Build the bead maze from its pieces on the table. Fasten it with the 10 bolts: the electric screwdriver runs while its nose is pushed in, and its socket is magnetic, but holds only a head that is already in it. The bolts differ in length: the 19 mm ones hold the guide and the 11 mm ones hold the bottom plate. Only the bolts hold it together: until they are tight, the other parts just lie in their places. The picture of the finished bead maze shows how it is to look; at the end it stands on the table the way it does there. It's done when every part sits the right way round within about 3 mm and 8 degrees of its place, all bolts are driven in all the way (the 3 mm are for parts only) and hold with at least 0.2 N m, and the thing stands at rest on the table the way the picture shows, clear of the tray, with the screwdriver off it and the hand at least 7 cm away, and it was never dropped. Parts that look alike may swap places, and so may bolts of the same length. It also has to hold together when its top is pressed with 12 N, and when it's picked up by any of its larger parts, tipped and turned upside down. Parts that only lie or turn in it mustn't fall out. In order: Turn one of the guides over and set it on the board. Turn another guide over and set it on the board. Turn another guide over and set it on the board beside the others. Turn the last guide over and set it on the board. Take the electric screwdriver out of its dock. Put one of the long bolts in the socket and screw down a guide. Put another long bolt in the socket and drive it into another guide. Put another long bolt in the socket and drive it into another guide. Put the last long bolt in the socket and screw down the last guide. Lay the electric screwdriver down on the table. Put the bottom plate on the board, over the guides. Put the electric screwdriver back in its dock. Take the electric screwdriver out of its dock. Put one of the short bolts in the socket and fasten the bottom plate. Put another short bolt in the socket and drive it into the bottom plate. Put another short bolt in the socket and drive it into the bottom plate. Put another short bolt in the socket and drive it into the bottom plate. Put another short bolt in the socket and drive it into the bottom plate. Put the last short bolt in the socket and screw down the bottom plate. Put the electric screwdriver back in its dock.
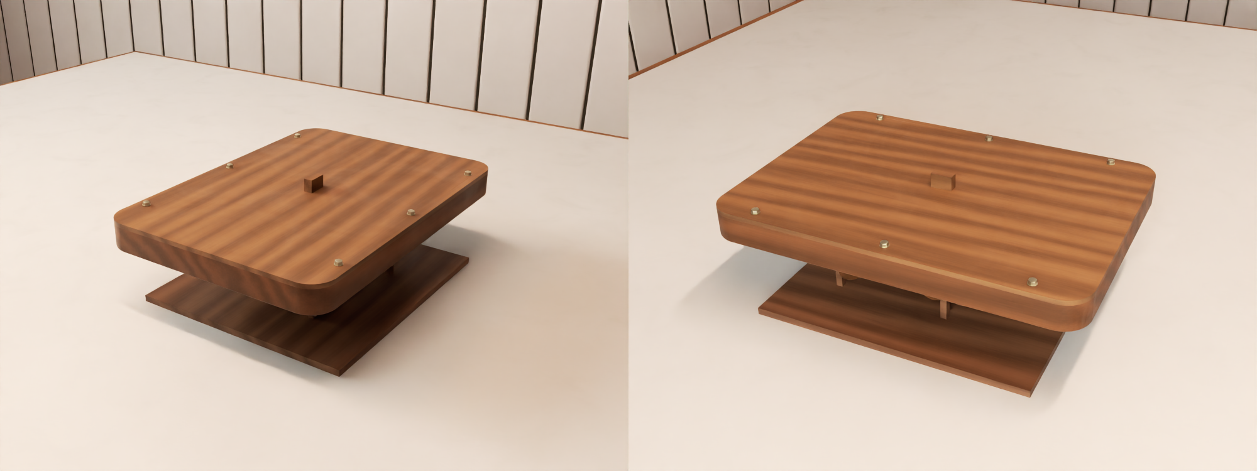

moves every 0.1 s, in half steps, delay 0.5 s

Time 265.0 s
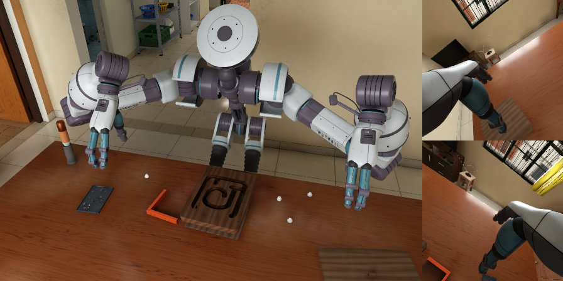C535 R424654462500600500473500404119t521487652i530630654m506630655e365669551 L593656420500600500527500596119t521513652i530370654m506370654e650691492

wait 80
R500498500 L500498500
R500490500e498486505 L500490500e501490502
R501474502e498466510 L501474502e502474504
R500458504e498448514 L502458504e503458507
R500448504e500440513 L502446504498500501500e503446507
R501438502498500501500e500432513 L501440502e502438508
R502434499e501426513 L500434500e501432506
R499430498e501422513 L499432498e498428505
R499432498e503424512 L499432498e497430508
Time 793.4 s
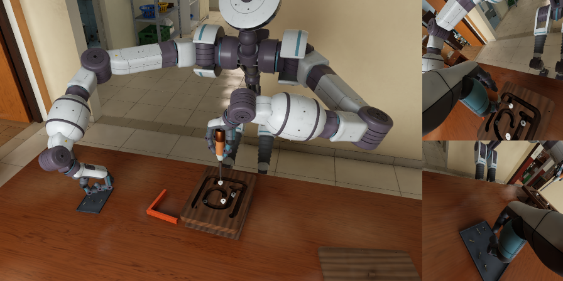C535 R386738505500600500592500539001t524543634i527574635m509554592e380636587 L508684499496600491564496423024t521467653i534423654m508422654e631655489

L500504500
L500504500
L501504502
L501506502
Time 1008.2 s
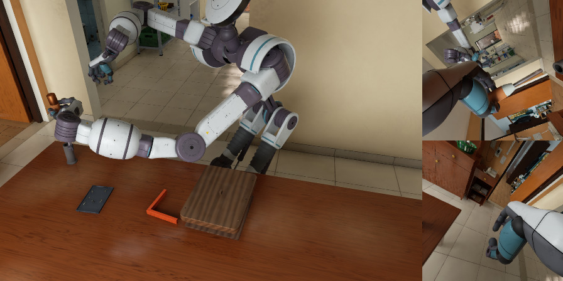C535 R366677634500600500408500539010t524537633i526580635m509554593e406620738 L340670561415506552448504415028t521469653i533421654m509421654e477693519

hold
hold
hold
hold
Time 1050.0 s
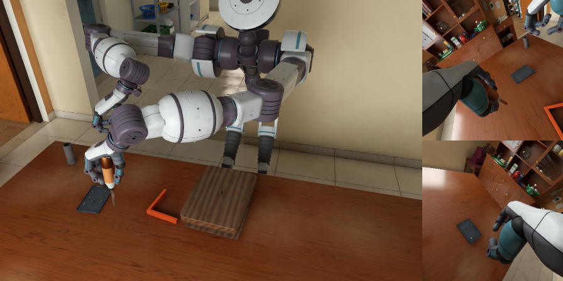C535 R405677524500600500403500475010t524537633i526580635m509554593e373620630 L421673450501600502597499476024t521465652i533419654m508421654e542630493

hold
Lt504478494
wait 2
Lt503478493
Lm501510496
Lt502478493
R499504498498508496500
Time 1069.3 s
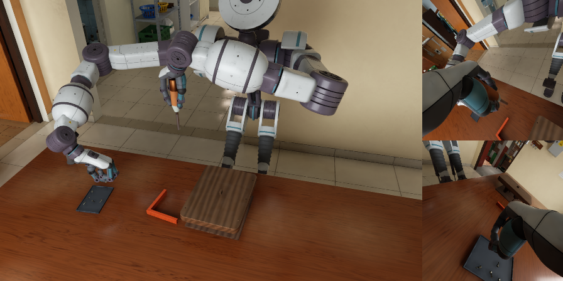C535 R393730513507600496600493496000t524552633i528567635m509555582e373640615 L468646523504600497563495423024t522465653i534419654m509421654e585619483

R584450509467450454500e505512469 Lm499510496
R584452509466452452500
R583452511465452450500
R584450513464454448500
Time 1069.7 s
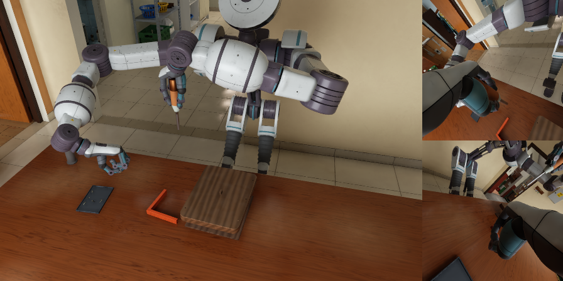C535 R410718513532593486590474534000t524552633i528567635m509555582e374640612 L468646523504600497563495423024t522465653i534419654m509421654e585618483

R581454517463458447500
R578456516464460444500e511524464
R576458519464464444500
R575458517464466444500
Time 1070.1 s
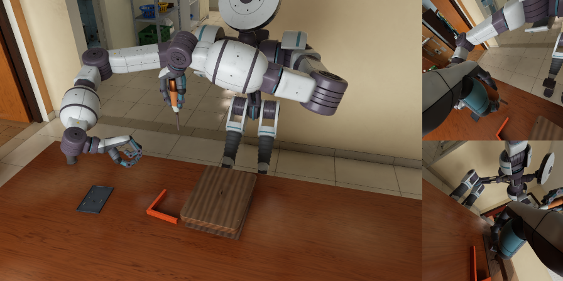C535 R428707515564575483562463569000t524552633i528567635m509555583e374643607 L468646523504600497563495423024t522465653i534419654m509421654e585619483

R571464519470472452500
R568470516477478462500
R557480513486488476500
R548488508493494486500e506504484
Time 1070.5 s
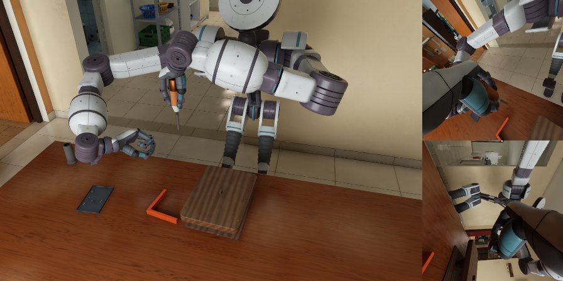C535 R445696518590543491524469592000t524552633i528567635m509555583e376648601 L468646523504600497563495423024t521465653i534419654m508421654e585619483

R536492505
R526494503
R514498502
hold
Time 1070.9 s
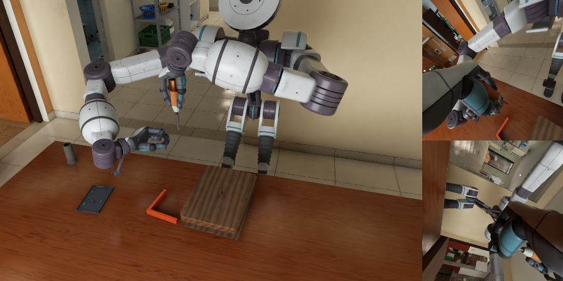C535 R460687523599510504497486599000t524552633i528567635m509555583e379653595 L468646523504600497563495423024t521465653i534419654m508421654e585619483

hold
hold
hold
hold
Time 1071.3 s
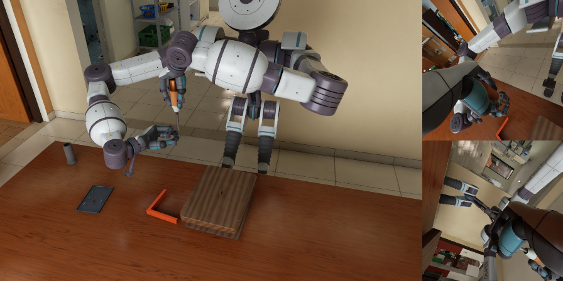C535 R469685524600504507494490599000t524552633i528567635m509555583e379654592 L468646523504600497563495423024t521465653i534419654m508421654e585619483

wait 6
L501504502
L501516502
L501524502
L501522502i498516495
L500514500
hold
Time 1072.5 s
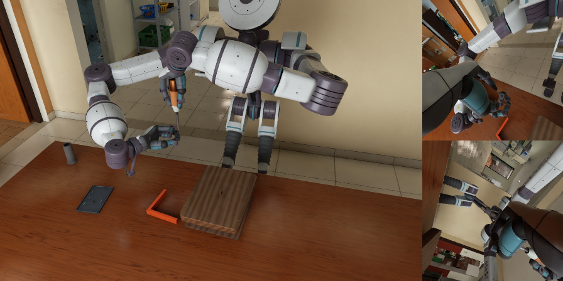C535 R469685524600504507494490599000t524552633i528567635m509555583e380654592 L468646523504600497563495423024t521465653i534419654m508421654e585619483

hold
hold
L501498502
hold
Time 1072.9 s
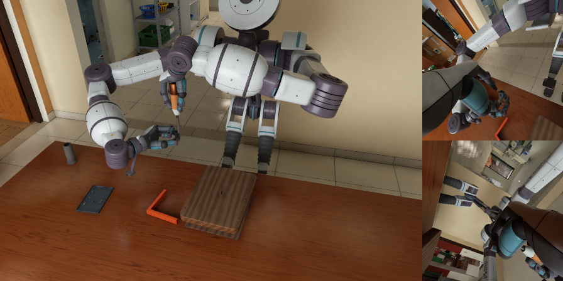C535 R469685524600504507494490599000t524552633i528567635m509555583e380654592 L468650523504600497563495423024t521465653i534419654m508421654e586621483

L500502500
L500508500
L500510500
L500510500
L500510500
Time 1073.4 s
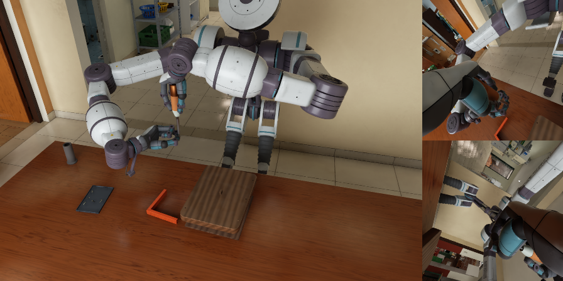C535 R469685524600504507494490599000t524552633i528567635m509555583e380654592 L468651523504600497563495423024t521465653i534420654m508422654e586622483

R500498500 L501512502
L500508500
Rt500503499 L502506499
L500508500
